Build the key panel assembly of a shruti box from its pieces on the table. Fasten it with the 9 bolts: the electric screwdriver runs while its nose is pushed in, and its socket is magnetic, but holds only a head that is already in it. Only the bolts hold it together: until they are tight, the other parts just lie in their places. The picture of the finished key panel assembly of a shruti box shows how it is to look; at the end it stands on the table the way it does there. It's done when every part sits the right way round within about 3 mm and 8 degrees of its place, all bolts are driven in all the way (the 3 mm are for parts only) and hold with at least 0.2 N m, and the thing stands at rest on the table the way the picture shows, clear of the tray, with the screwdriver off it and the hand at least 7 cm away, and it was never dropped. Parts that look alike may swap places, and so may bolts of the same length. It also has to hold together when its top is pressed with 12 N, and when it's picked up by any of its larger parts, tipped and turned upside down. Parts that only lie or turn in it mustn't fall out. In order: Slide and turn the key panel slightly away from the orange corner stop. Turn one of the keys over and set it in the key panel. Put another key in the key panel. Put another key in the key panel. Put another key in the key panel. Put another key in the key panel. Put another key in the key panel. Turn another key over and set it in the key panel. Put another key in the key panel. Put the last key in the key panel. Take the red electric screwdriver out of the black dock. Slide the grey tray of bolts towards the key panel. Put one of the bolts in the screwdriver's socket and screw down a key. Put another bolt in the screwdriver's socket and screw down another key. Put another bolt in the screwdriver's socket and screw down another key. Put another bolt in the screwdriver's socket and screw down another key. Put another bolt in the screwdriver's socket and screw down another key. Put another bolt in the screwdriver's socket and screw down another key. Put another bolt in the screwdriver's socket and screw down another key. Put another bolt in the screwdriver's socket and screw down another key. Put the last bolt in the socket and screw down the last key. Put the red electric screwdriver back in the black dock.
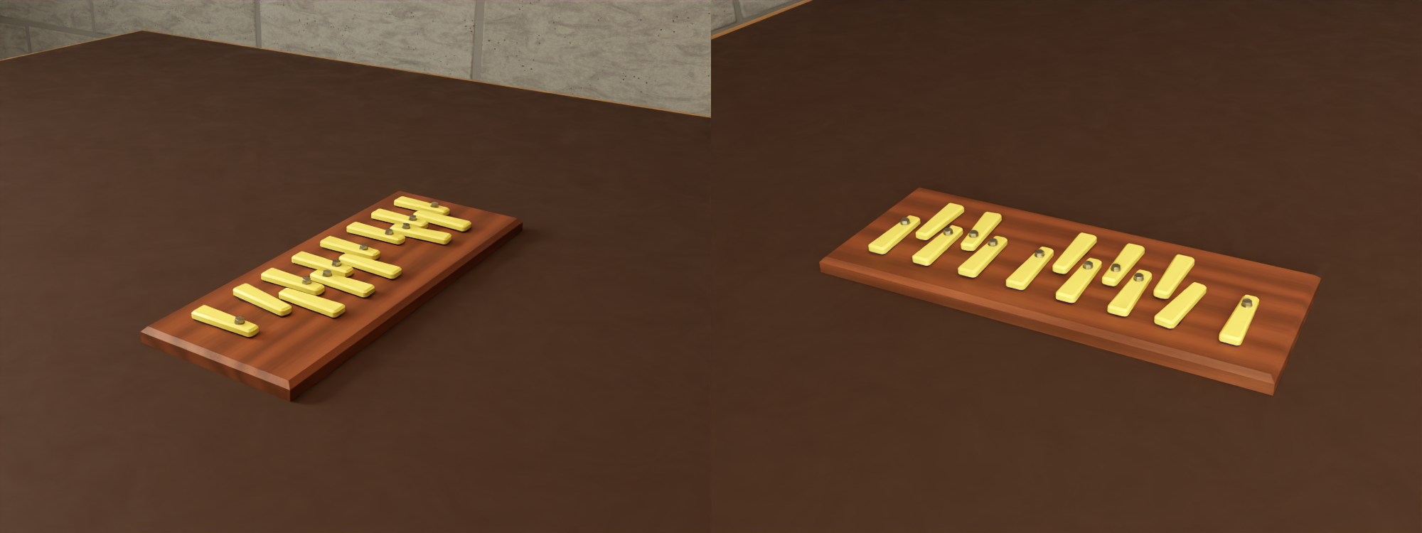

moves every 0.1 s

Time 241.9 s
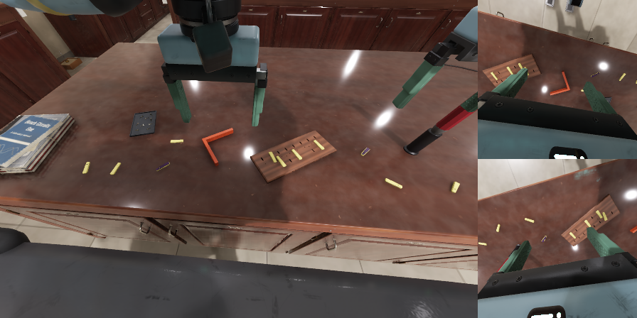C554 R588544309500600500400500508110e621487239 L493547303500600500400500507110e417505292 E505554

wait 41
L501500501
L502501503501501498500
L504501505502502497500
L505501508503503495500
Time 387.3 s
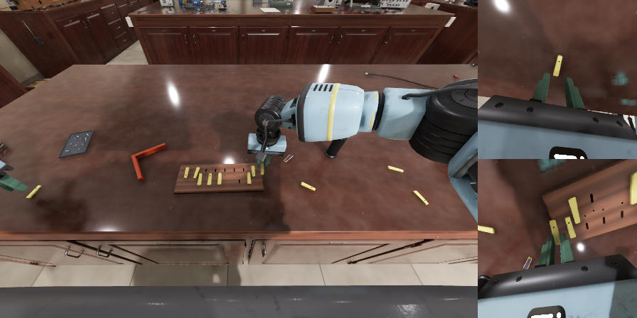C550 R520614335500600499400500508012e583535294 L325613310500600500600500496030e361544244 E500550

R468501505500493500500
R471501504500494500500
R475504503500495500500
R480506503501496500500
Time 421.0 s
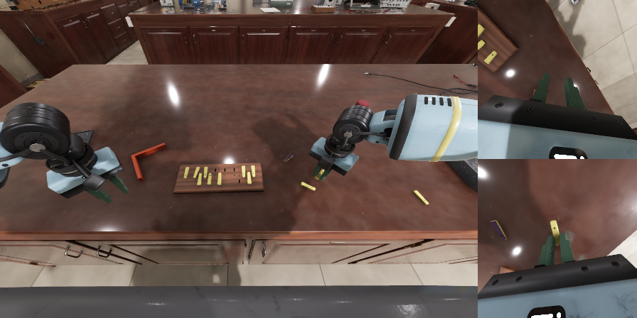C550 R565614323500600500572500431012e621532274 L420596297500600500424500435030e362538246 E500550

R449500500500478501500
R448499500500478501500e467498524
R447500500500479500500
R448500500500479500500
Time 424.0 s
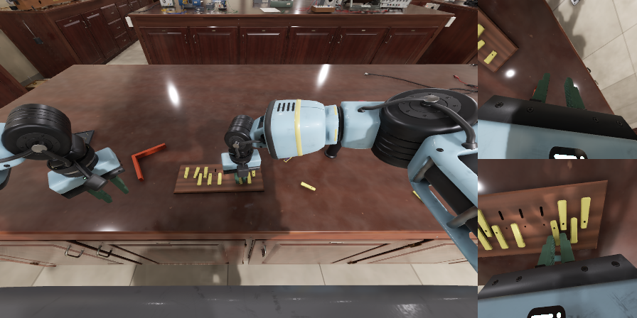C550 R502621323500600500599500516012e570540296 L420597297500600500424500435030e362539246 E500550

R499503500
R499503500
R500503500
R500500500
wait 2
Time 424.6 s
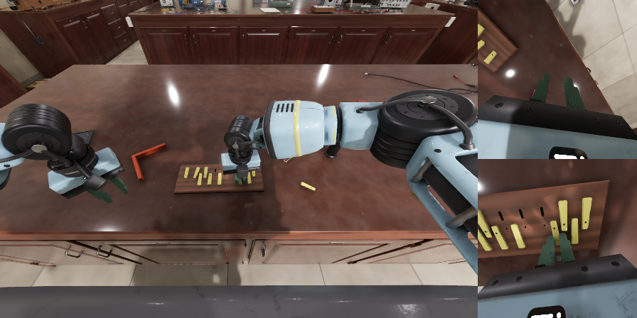C550 R502621323500600500599500516012e569540296 L420597297500600500424500435030e362539246 E500550

hold
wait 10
R500500500500500500514
R500500500500500500507
hold
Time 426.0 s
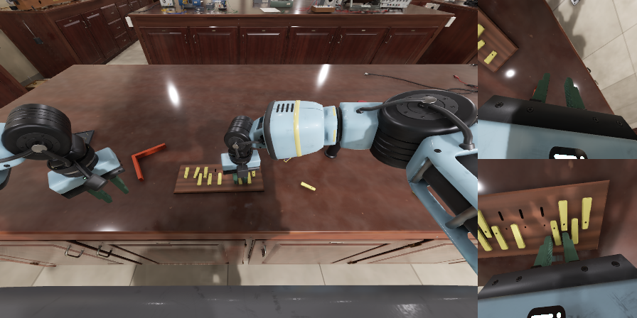C550 R502621323500600500599500516019e569540296 L420597297500600500424500435030e362539246 E500550

hold
hold
R500495500
R501487500500500500540
R507481504500496500540
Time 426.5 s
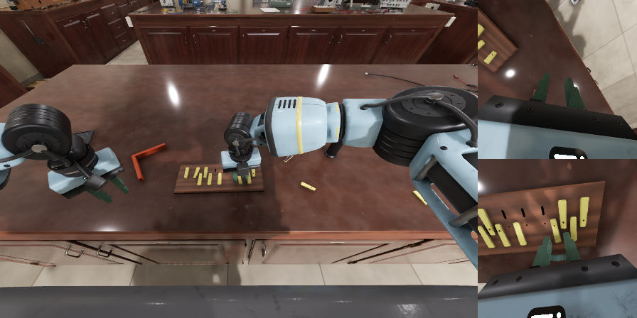C550 R502619323500600500599500516025e570539296 L420597297500600500424500435030e362539246 E500550

R517480510500491500540
R529485517500486500527
R538490523500481500500
R543494526499478500500
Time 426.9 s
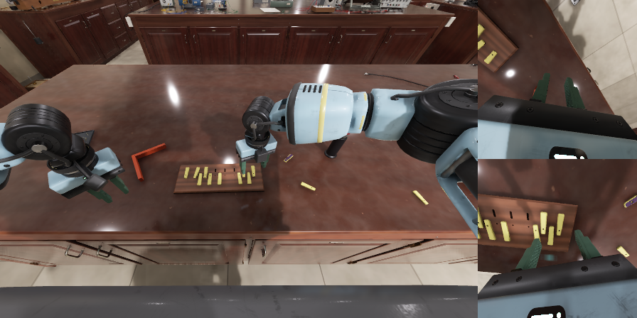C550 R515612332500600500592500540066e579536295 L420597297500600500424500435030e362539246 E500550

R544495526500477500500
R544497526500478500500
R544498527500480500500
R542501526500484500500
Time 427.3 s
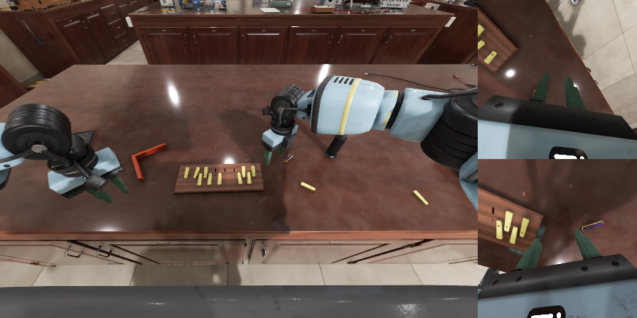C550 R534610343499600500575501566066e589537293 L420597297500600500424500435030e362539246 E500550

R538504523500488499500
R532506519500492499500
R526507516
R519506512
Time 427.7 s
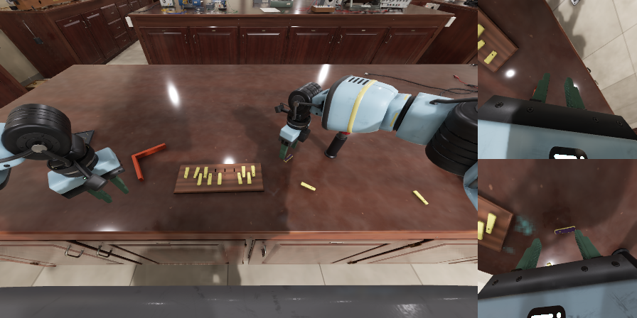C550 R548613351500600499568501573066e593540292 L420597297500600500424500435030e362539246 E500550

R514505508
R509503505
hold
hold
hold
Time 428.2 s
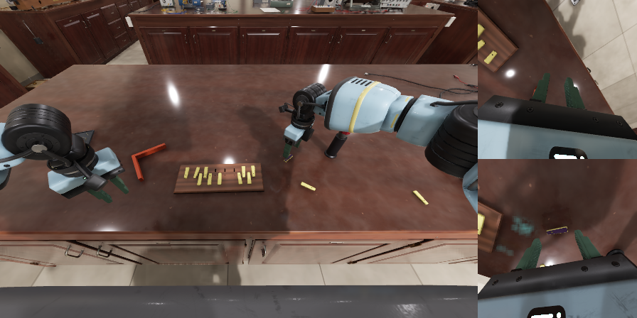C550 R551614353500600500569500573066e593541291 L420597297500600500424500435030e362539246 E500550

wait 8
R500501500
R500506500500502500500
R500512499500503500500e499502501
R500515499500503500500
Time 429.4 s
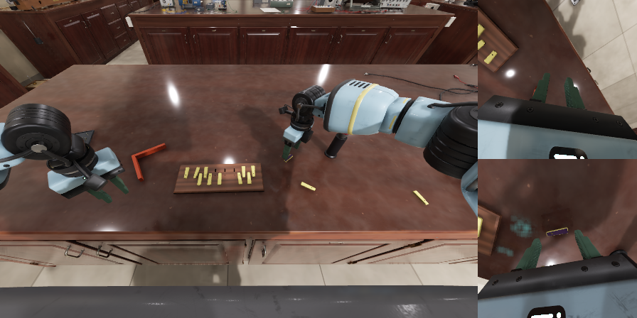C550 R551616353500600500570500572066e593542292 L420597297500600500424500435030e362539246 E500550

R500515500500503500500
R500513500
R500513500
R500509500
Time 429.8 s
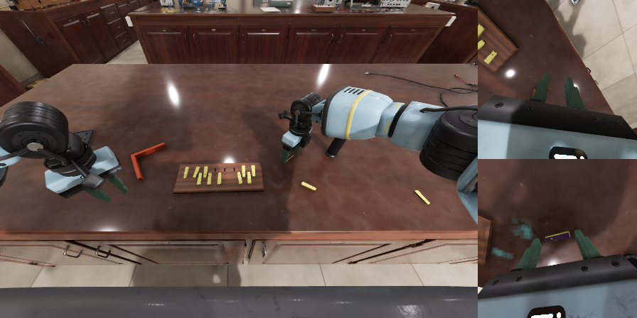C550 R551621352500600500572500569066e592543292 L420596296500600500424500435030e362538246 E500550

R500507500
hold
hold
R500500500500500501495
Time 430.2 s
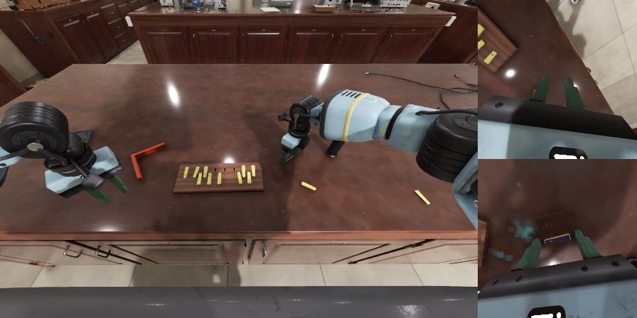C550 R551623352500600500572500569066e591544292 L420596296500600500424500435030e362538246 E500550

hold
R500500500500500500495
R500500500500500500495
hold
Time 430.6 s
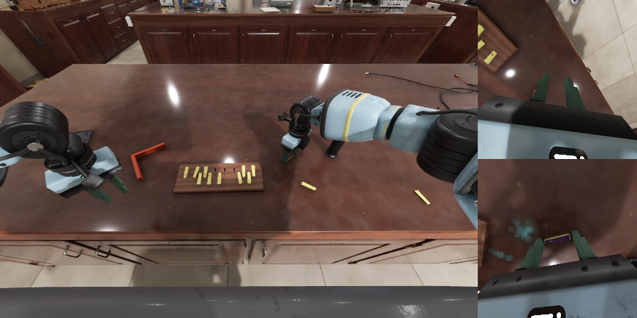C550 R551623352500600500572501569056e592545292 L420596296500600500424500435030e362538246 E500550

R500500500500500500495
hold
R500500500500500500495
hold
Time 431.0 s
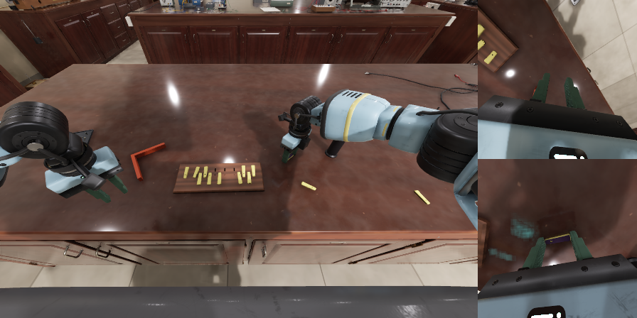C550 R551623352500600500572501569049e592545292 L420596296500600500424500435030e362538246 E500550

R500500500500500500495
hold
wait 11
R500496500 L504499501500499498496
R500488500 L510498503500498493500
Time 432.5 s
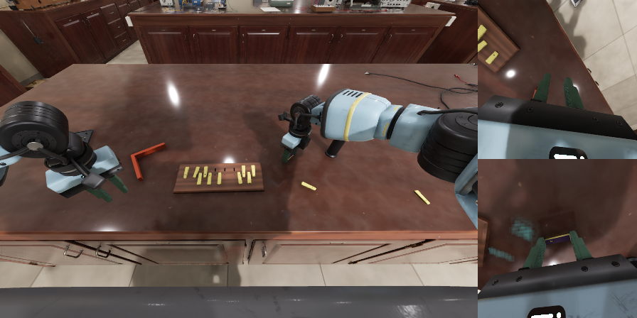C550 R551622352500600500572501569048e592544291 L422595297503600500425502434026e362538246 E500550

R497480497500501503500 L517497505500496488500
R491475492500502509500 L524497506499494483500
R483472485500504517500 L532495507498493478500
R474472477498507526500 L539492509498492473500
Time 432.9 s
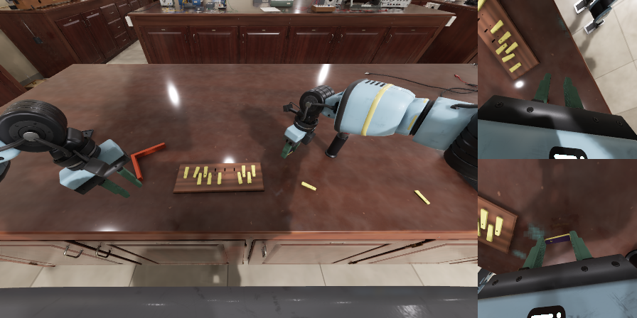C550 R545611348482598500574514566048e599540289 L433594300530595500434521428026e362540246 E500550

R469472472497508532500 L543491510497491471500
R468473471496508534500 L543490511495491469500
R468472471495507534500 L544488512494491468500e502509504
R467472470494507534500 L543488512493492468500
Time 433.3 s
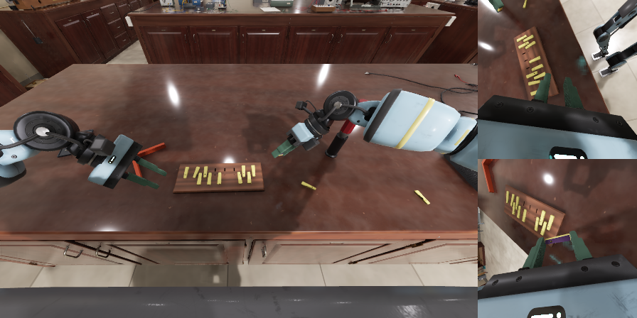C550 R531599335438578499565552556048e615545279 L452589305569572500459540418026e362543247 E500550

R468471470494506535500e524522476 L543488511493493469500
R469471470493506535500 L543488511492494469500
R470470471492505534500 L543487511491495469500
R470471471492503534500 L542487511491496469500
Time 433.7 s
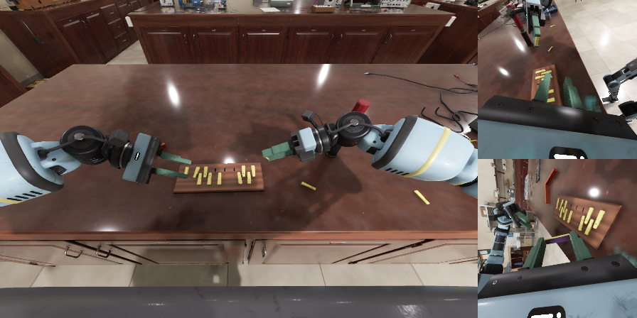C550 R518586322408539499535583544048e623556270 L470584309594535500485542410026e366553252 E500550

R470472473492502532500 L540488510492497472500
R471475476492502529500 L539489508493498476500
R473481482494501522500 L536491505494499481500
R474489489497501513500 L532495503496499488500
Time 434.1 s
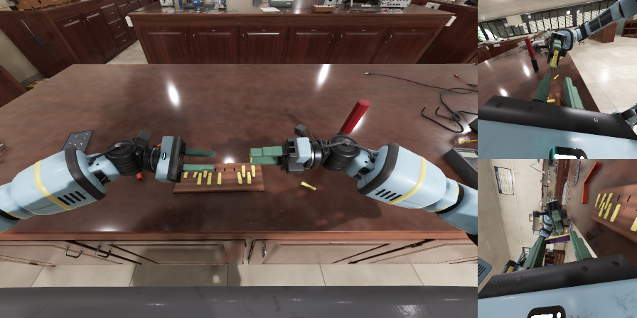C550 R508577314400505499505593535048e622572264 L485580312600505500498536407026e375568259 E500550

R477495495499501506500 L526497502498499494500e515511512
R482499498499500502500 L522499500
R488501499 L518500500
L514500500
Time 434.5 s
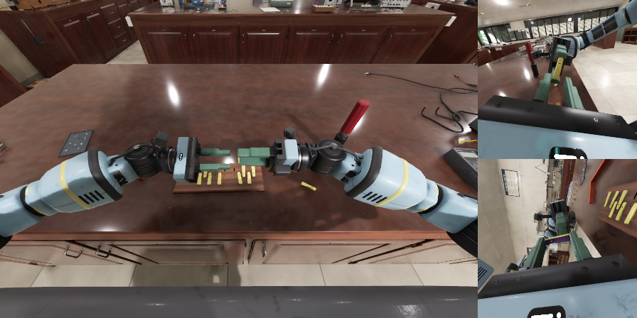C550 R500576312400500499500594534048e617575267 L496579313600500501501534406026e381572263 E500550

L508500500
L503500500
hold
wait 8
L501500500
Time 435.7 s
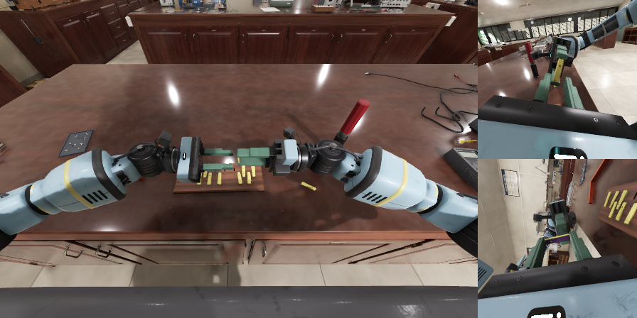C550 R500576312400500499500594534048e617575267 L497579313600500501501534406026e382572265 E500550

L504500500
L507499500
L508499500
L508500500
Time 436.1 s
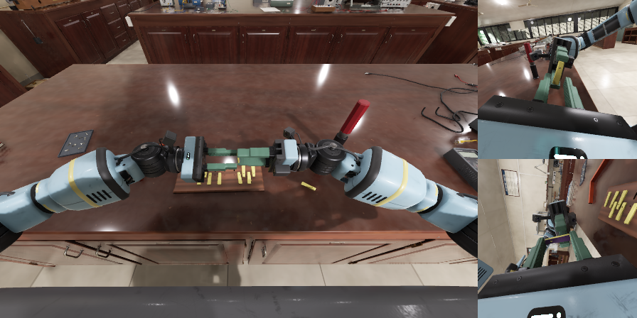C550 R500576312400500499500594534048e617575267 L500579313600500501501534406026e383573266 E500550

L507500500500501499500
L505500500
L502500500499500500500
hold
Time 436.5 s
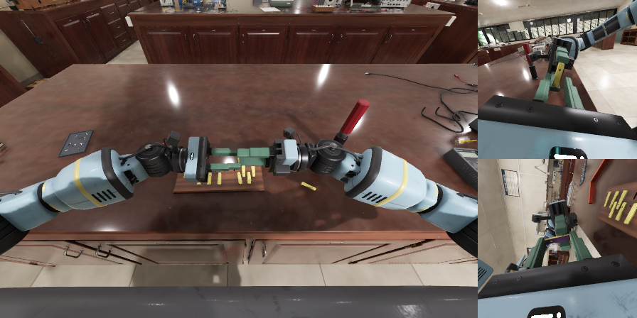C550 R500576312400500499500594534048e617575267 L502579313600499500500534406026e385573267 E500550

hold
L499500501500500500495
hold
L500500500
L500500500500500500495
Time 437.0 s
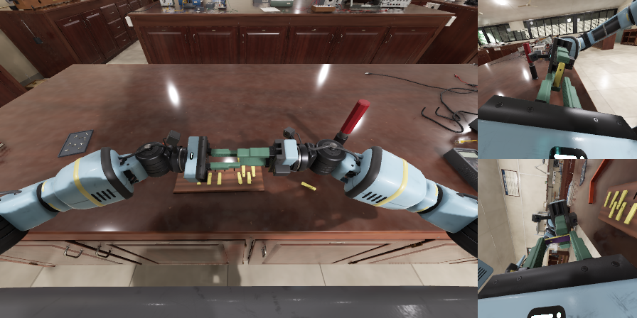C550 R500576312400500499500594534048e617575267 L501579313600500500501533406021e385573267 E500550

hold
L500500500500500500495
hold
L500500499500500500496
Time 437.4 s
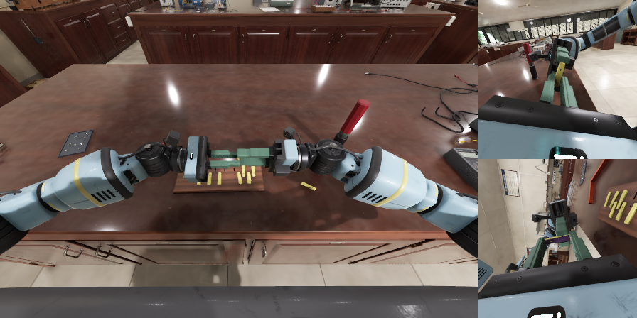C550 R500576312400500499500594534048e617575267 L501579313600500500501533406013e385573267 E500550

hold
hold
R500500501
hold
L501500500
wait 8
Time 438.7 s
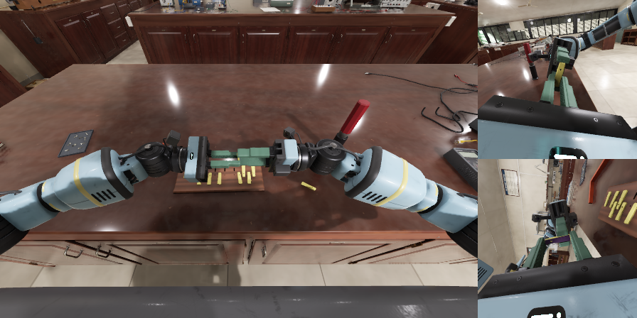C550 R500576312400500499500594534048e617575267 L501579313600500501501533406012e385573267 E500550

R499500500500500501514
hold
R500500500500500500500
R505500500 L495500501501500500500
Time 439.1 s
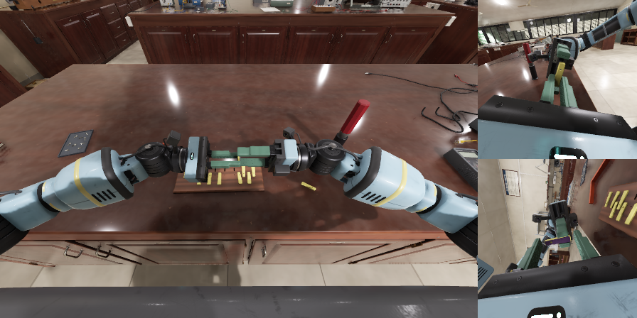C550 R500576312400500499499594534062e617576267 L502579313600499500500533406012e385573267 E500550

R512500500 L488501501501500501500
R520501499501500499500 L485505503504500506500
R527501499502500497495 L487510506509500512500
R535504497505500491500 L490515509513501518500
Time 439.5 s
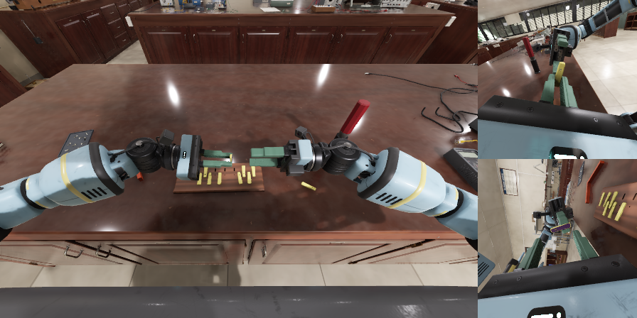C550 R508576312400502499502594535060e622574263 L496581314600508501497540408012e382569266 E500550

R542508495509499484495 L492519511516503522500
R544511494512498478495 L492520512517505524500e502461517
R543513492513496475495e523460485 L492520511517506524500
R542514491513494474495 L492519511516508525500
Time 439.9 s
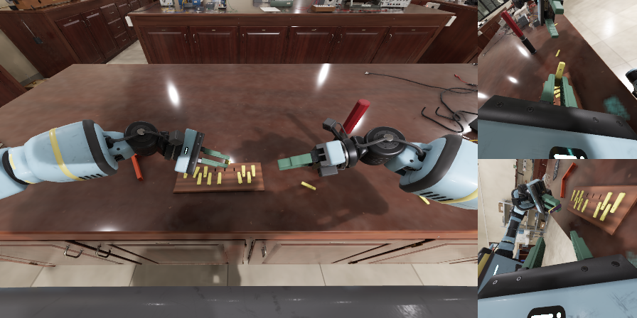C550 R528581309407536499530580553047e633559256 L492590320589545501472558423012e382554273 E500550

R541514491513493474495 L492519512516509525500
R540514491513493473495 L491521512515511525500
R541512492512492473495 L490520512514512525500
R542513492510490474495 L490519512513513525500
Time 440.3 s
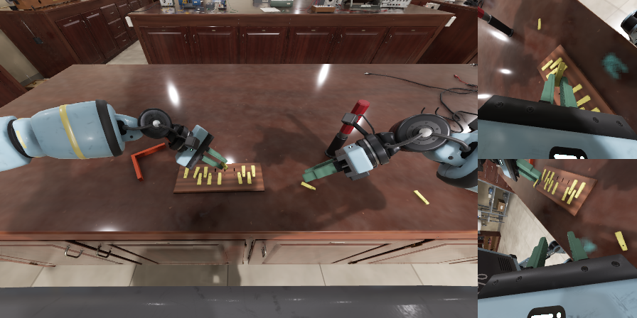C550 R546587305428569500549552570037e639549250 L488599325567574500439555444012e390542280 E500550

R543512492509489474495 L490518512511514525500
R544511492509488474495 L490517512510514524500e529478516
R544511492508487474495 L490516511508515523500
R543510491506487474500 L491515510506515521500
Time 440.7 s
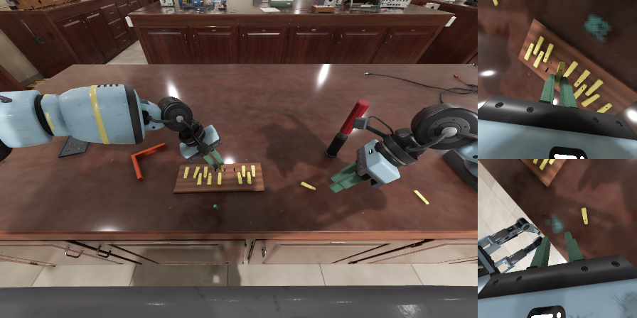C550 R563592302454589500550526582030e641544246 L484606330541591500415538464012e402533287 E500550

R542509491504486474500 L492514509505514520500
R538508492503487476500 L492512508504512518500
R533507494502489480500 L493512507503511516500
R526506495500491484500 L494512507502510514500
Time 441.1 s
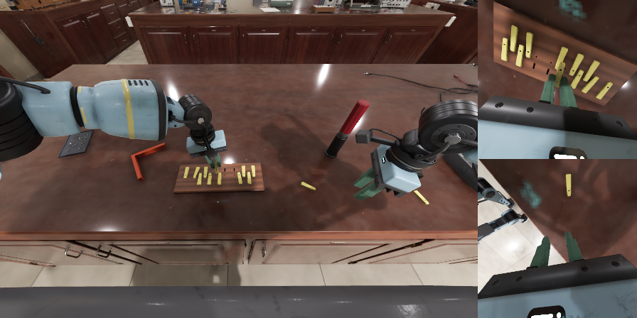C550 R581595299490600500538504592030e641543245 L481612334512599500402512486012e413531291 E500550

R519504496500493488500e500496501 L495512506501509512500
R511502497500496492500 L495513504500507509500e518501505
R505500498 L497514502500505506500
L499511502
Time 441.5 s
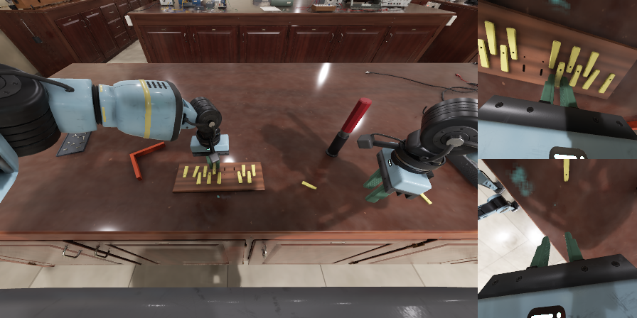C550 R585594297500600500534500594030e641541244 L479615335501600500400501494012e421530293 E500550

L500510500
L500507500
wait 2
L500500500
hold
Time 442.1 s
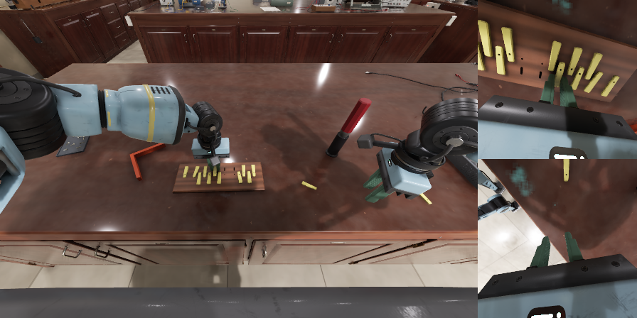C550 R585594298500600500534500594030e641541244 L479618335500600500400500495012e422532293 E500550

hold
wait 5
L500500500500501501500
L500501501
L500501501500501500500
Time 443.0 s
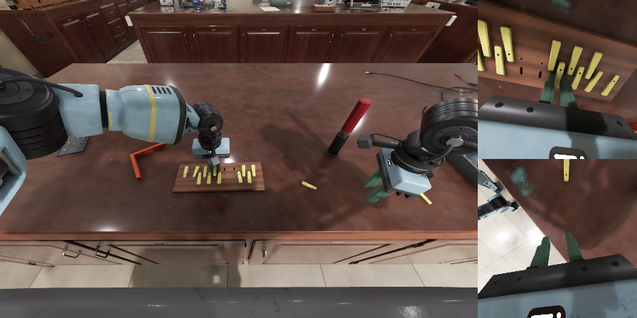C550 R585594298500600500534500594030e641541244 L479618335500600500400500496012e422532293 E500550

L500503500
L500503500
L500504500
hold
L500500500
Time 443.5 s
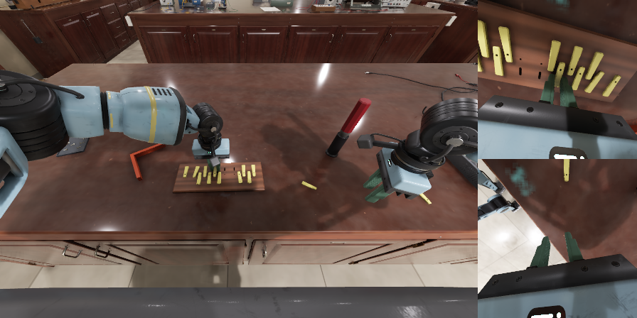C550 R585594298500600500534500594030e641541245 L479619335500600500400500496012e422533294 E500550

hold
hold
hold
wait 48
L500500500500500500514
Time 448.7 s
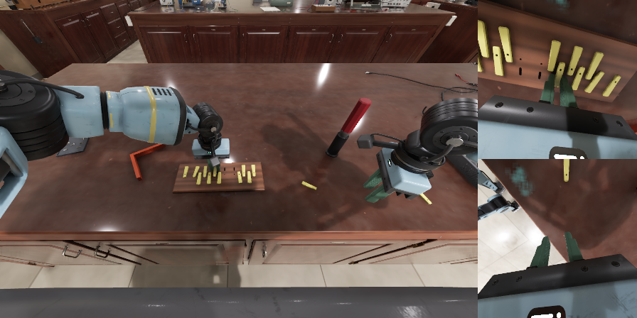C550 R585594298500600500534500594030e641541244 L479619335500600500400500496012e422533293 E500550

L500500500500500500507
hold
hold
L500499500
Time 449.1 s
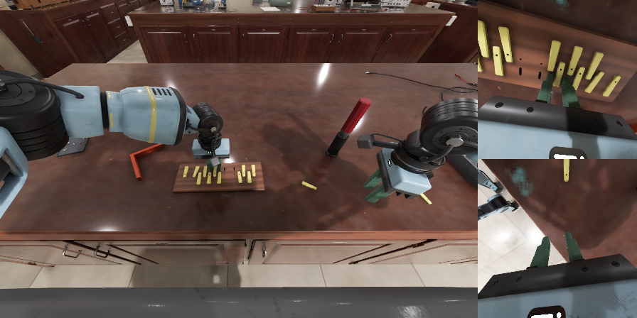C550 R585594298500600500534500594030e641541244 L479619335500600500400500496019e422533293 E500550

L500494500
L501488499
L507484497500495500500
L516483495500489500511
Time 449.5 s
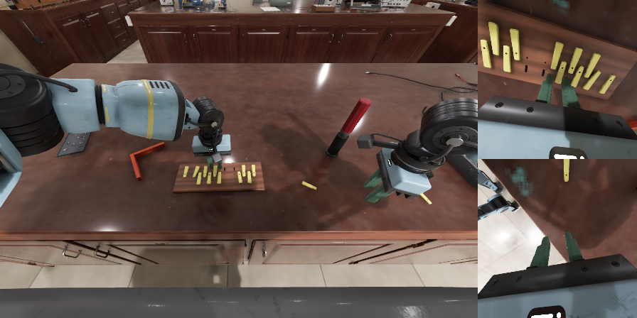C550 R585594298500600500534500594030e641541244 L481614334500600500400500491019e422530293 E500550

L528487491500482500500
L538493486500475500500
L544497485500471500500
L545499485500471500500e538495501
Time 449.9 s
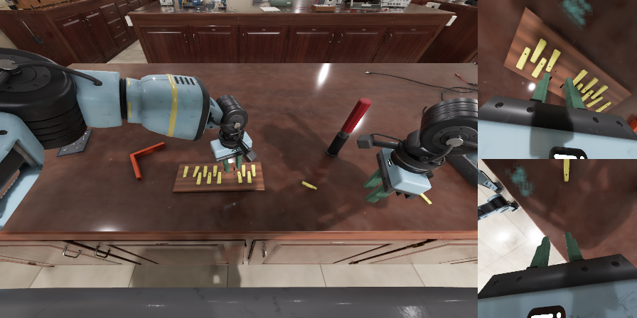C550 R585595298500600500534500594030e641541245 L498611329500600500411500455030e433528294 E500550

Re500500500 L544500484500471500500
L543500485500471500500
L537502486500475500500
L531498490501479500500e528496496
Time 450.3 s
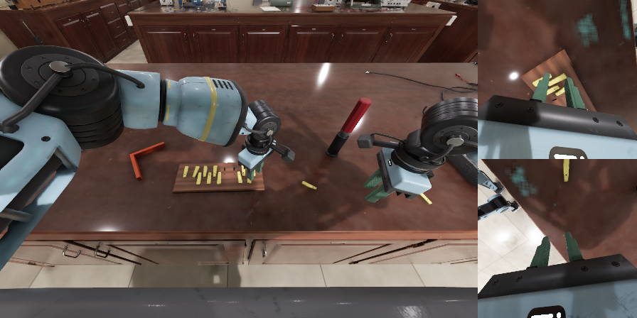C550 R585594297500600500534500594030e641541244 L513611323500600500432500427030e448527294 E500550

L523502491500484500500
L518501494500488499500
L510501497500493499500
hold
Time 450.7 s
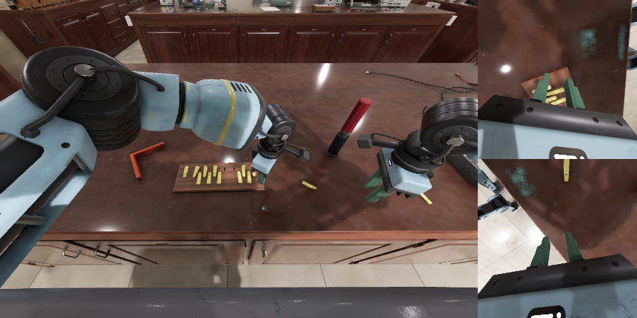C550 R585594297500600500534500594030e641541244 L521611320500600500447500415030e455527292 E500550

hold
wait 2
B500499500
B500495500
B500488500
